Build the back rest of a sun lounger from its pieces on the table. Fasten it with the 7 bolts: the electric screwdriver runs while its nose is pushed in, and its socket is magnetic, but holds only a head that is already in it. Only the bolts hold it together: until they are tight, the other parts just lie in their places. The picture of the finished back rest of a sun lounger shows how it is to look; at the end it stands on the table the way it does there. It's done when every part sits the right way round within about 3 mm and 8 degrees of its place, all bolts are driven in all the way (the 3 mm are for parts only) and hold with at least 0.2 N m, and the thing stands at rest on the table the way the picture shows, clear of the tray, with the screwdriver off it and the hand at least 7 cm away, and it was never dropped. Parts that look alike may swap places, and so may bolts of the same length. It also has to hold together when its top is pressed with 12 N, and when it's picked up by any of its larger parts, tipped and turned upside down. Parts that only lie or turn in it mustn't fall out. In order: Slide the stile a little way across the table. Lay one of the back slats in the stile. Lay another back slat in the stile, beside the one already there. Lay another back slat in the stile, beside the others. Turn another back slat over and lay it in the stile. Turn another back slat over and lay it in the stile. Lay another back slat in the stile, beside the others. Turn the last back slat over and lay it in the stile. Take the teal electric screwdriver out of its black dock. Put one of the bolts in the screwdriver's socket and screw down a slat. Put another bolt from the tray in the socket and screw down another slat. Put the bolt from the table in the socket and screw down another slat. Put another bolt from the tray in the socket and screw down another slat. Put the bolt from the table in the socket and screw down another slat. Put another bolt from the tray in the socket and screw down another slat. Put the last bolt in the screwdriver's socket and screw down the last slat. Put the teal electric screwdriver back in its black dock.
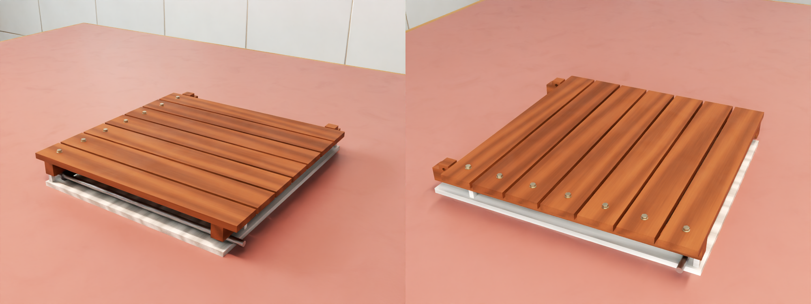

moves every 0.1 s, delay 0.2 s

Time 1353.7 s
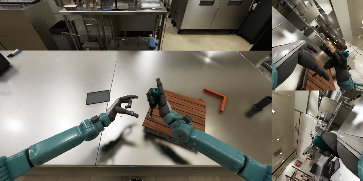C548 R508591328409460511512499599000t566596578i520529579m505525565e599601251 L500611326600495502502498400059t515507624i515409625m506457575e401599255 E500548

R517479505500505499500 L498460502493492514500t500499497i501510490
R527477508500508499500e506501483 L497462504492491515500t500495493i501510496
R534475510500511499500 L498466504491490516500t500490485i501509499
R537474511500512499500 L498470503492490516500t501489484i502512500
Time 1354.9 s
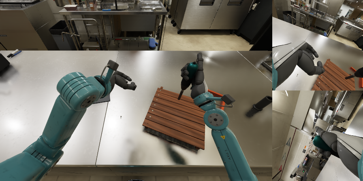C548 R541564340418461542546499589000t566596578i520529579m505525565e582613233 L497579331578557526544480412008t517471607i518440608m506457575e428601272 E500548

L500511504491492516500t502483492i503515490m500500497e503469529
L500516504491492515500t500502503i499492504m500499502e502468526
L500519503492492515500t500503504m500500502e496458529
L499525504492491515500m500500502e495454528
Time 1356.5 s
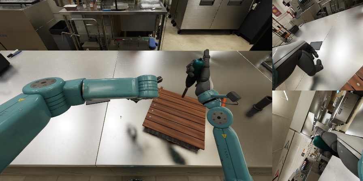C548 R544562341420461546550499586000t566596578i520529579m505525565e578614233 L494614336510598514583500444002t518465607i518441607m506457574e440564300 E500548

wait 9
B500499501
B499495510
B498488526
B497479543
B496473555
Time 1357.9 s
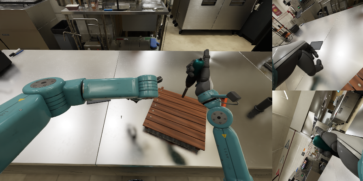C548 R544562341420461546550499586000t566596578i520529579m505525565e578614233 L494614336510599514583500444002t518465607i518441607m506457574e441564301 E500548

B496469562
B496468564
B496470561
R500500500499500499500 B497474553
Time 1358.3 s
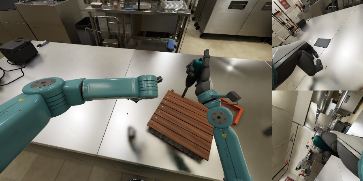C548 R544562341420460546550499586000t566596578i520529579m505525565e578614234 L494614336510598514583500444002t518465607i518441607m506457574e440565301 E500548

B498480541
B498488526
B499496510
hold
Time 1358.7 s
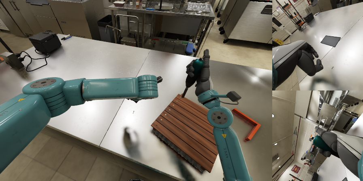C548 R544562341420461546550499587000t566596578i520529579m505525565e577614233 L494614336510598514583500444002t518465607i518441607m506457574e440565301 E500548

hold
hold
hold
R500499500
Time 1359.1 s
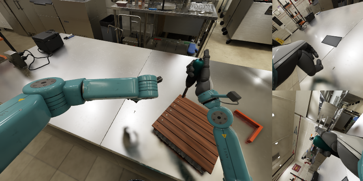C548 R544562341420461546550499586000t566596578i520529579m505525565e578614233 L494614336510599514583500444002t518465607i518441607m506457574e440564300 E500548

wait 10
L500501500
R501499500 L500505500
R502499500 L500510500e501498501
R502499499 L501519500e502498501
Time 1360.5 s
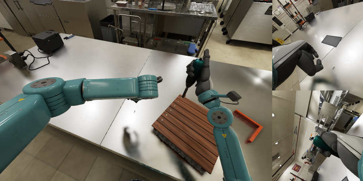C548 R544562341420461546550499586000t566596578i520529579m505525565e577614234 L494614336510599514583500444002t518465607i518441607m506457574e440565300 E500548

R502498499 L502528500
R502498499 L503538500
R502498499 L503543500
L502539500
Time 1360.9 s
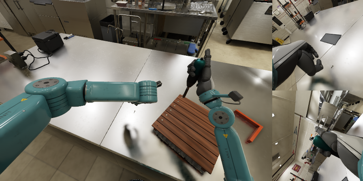C548 R545562341420461546550499586000t566596578i520529579m505525565e578614233 L495622336510599514583500444002t518465607i518441607m506457574e441565300 E500548

L501531499501501500500
L500521499
L500513499
L501505500
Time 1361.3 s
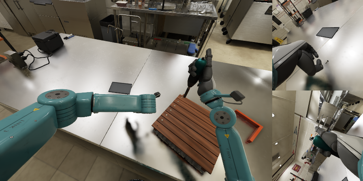C548 R546561340420461546550499587000t566596578i520529579m505525565e578614233 L496638336510599514583500444002t518465607i518441607m506457574e445574297 E500548

hold
L500500500
hold
hold
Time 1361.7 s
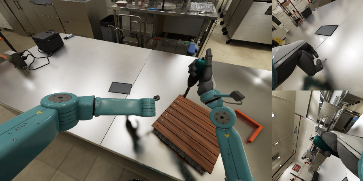C548 R546561340420461546550499586000t566596578i520529579m505525565e578614233 L496641336510598515582500443002t518465607i518441607m506457574e445575296 E500548

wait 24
L500501500
L501503501
L502506503
L503511505
L503514505
L503513503499500499500
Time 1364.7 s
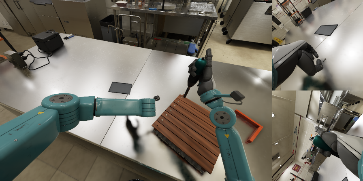C548 R546561340420461546550499586000t566596578i520529579m505525565e578614233 L496643337510598515582500443002t518465607i518441607m506457574e446576295 E500548

L502510501
L501507501
L500504500
hold
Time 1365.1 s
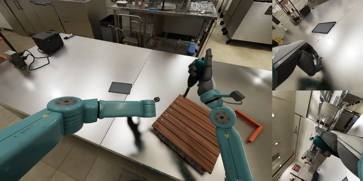C548 R546561340420461546550499586000t566596578i520529579m505525565e578614233 L498648338510599513583499444002t518465607i518441607m506457574e449578294 E500548

L500500500
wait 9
L500501500
hold
L500502500
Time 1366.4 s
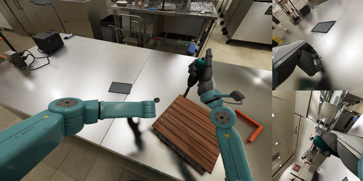C548 R546561340420461546550499586000t566596578i520529579m505525565e578614233 L498649338511599514583499444002t518465607i518441607m506457574e449579293 E500548

hold
hold
L500501500
hold
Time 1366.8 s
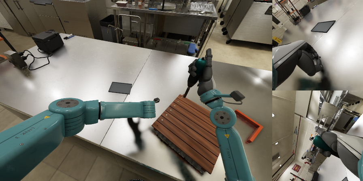C548 R546561340420461546550499586000t566596578i520529579m505525565e578614233 L498650339511599514583499444002t518465606i518441607m506457574e450579293 E500548

L500502500
R500500500 Lt499501500
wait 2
L500502500i500499501
hold
Lt500500501i500500501
Lt500497499i500502499m500500499
L500503500t501494498i501505498m500500497
Lt501493497i501507497
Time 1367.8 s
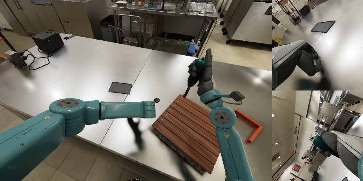C548 R546562340420461546550499586000t566596578i520529579m505525565e578614233 L498650339510598514583499444002t517465606i519441607m506457574e450579293 E500548

Lm500500497
Lt500496499m500500497
Li500503499m500500497
L499502500t500496499m500500497
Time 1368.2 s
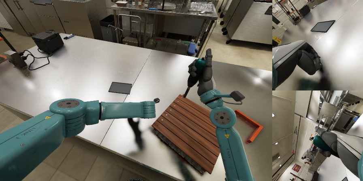C548 R546562340420461546550499586000t566596578i520529579m505525565e578614233 L498650339511598514583499444000t518460604i519446605m506457570e450579293 E500548

Li501505499m500500497
L499503500m500500497
Lt501495498m500500497
L500503500m500499498
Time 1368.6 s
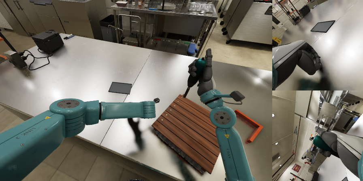C548 R546561340420461546550499586000t566596578i520529579m505525565e578614233 L498650339511598514582499443000t518459604i519446606m506457566e450579293 E500548

Lt500495498m500499498
hold
Lm500499499
L500502500
hold
L500503500
hold
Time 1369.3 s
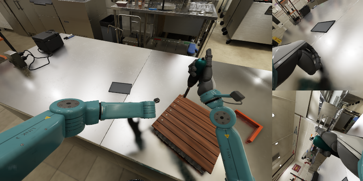C548 R546561340420461546550499586000t566596578i520529579m505525565e578614233 L498650339510598514583499444000t518459604i520446606m506455563e450579293 E500548

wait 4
Le515573433
hold
Lt501494497i501506497
hold
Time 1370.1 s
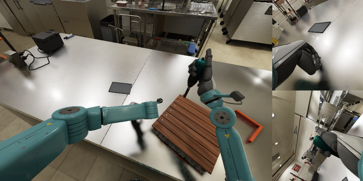C548 R546562340420461546550499587000t566596578i520529579m505525565e578613233 L504649338515598513579496439000t518459605i520446607m506455563e451584289 E500548

Lt501494498
L498502500501500501500t500495498i500505498
L498500500t500496499i500503499m500500501e497498503
L498497500t500498500i500502499m500501502
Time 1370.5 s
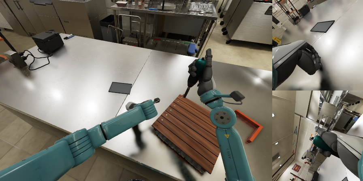C548 R546562340420461546550499586000t566596578i520529579m505525565e578614233 L498650339511598514582499443000t518459605i520447606m506455563e454597277 E500548

L498492500m500501504e494495507
L500485500500500499500t501498499e491493510
L500481500501501498500t501496498i501504498e488492511
R497498500 L500481499502502495500
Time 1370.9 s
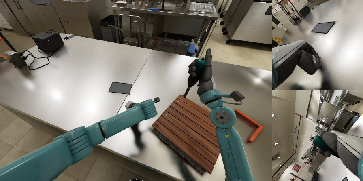C548 R546562340420461546550499586000t566596578i520529579m505525565e578613233 L498648339511598514582499443000t518459606i519447607m506456566e452596278 E500548

R493497499500499499500 L499482498504504493500t501495497i501505497m500500499
R486496499500496500500 L500486498506506489500t501494497
R478494498499493500500 L500490498507507486500i501506497m500500498
R469491497499490499500 L499492498508508485500t501493496i501506496m500499498
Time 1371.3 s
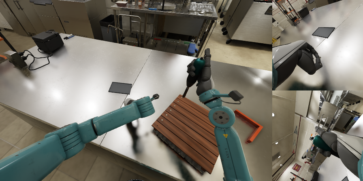C548 R544561340420461545549499587000t566596578i520529579m505525565e577614234 L498640338519596518579495439000t518459606i520447607m506456566e446595281 E500548

R462489496500488499500 L498493497508508485500i501507496m500499498
R460489495500487499500e506496518 L499493497508508484500
R461490495500487500500 L500494498508508484500m500500499
R461491496500487499500 L500494498508508484500
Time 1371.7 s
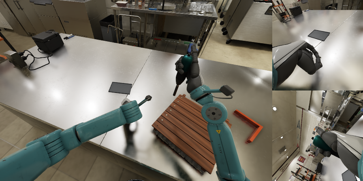C548 R530557338414461532535499594000t566596578i520529579m505525565e575614238 L499636338542587525570486430000t518459606i521447607m506455564e433599276 E500548

R461490498500487499500 L499493498508508484500
R460489498499487499500e496495525 L499493498509508485500
R459489497499487499500e499493527 L499494497509508485500
R459489497500488499500 L500494498508508484500
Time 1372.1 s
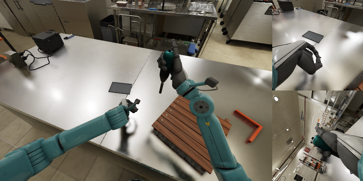C548 R513553336409461515517499599000t566596578i520529579m505525565e576612247 L500633337564572528557480420000t518459606i521447607m506455563e421601270 E500548

R461488496500488499500 L500494499508508484500
R464489496500489499500e500488527 L500494499508508484500
R470492497500490499500 L500494498508508484500
R480495499500493499500 L500494499509508484500
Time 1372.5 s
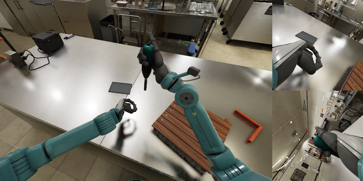C548 R496549334408461499499500600000t566596578i520529579m505525565e573609258 L500630336581552527543479412000t518459606i521447607m506455563e412601263 E500548

R488497499 L500495499509508484500
R495498499500499500500 L501495499508508484500
L502494499508508484500
L502494499509508484500
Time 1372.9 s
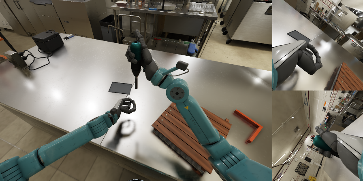C548 R488547333408461491490500600000t566596578i520529579m505525565e573605266 L501626336593528522527482405000t518459606i521447607m506455563e408602256 E500548

L502495499509508485500
L502495498508508485500
L502494499508507484500
L502494499507507486500
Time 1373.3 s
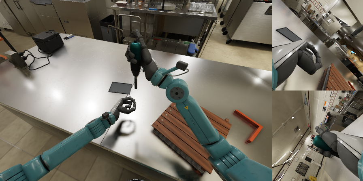C548 R488547333408461491490500600000t566596578i520529579m505525565e573605266 L502623335599504512513490401000t518459606i521447607m506455563e411606252 E500548

L502495499506506488500
L501496500505504492500t502493496
L501498500503502495500
L500499500501501497500
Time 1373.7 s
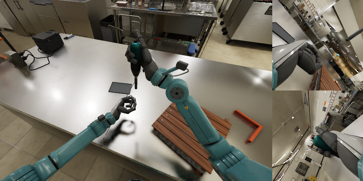C548 R488547333408461491490500600000t566596578i520529579m505525565e573605266 L502620334599486503503497400000t518459606i521447607m506455563e418608252 E500548

L500499500
hold
hold
hold
hold
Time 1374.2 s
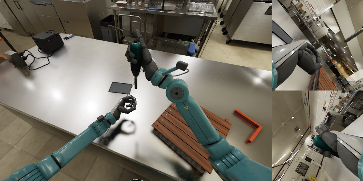C548 R488547333408461491490500600000t566596578i520529579m505525565e573605266 L502619334598481501501500400000t519459606i521447607m506455563e420609253 E500548

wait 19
Lt502492496
hold
hold
hold
hold
hold
hold
hold
hold
hold
hold
hold
hold
hold
Lt503493496
hold
hold
